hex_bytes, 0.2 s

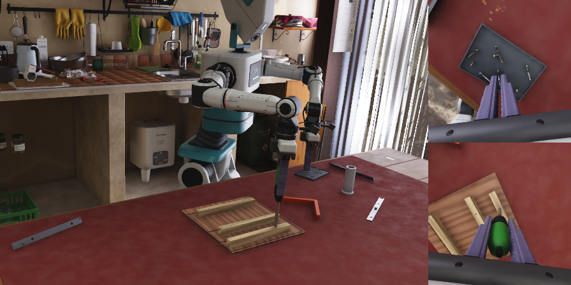R 232 543 1314, -1 100 -1, -2 -1 -100, 30. L 444 676 1904, 0 100 0, -3 0 -100, 6. Base. Camera 702, 2 29 96, 100 -5 0

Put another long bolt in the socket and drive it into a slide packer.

800800800800800800FFF7FF7FD80B800800800EFD800800800
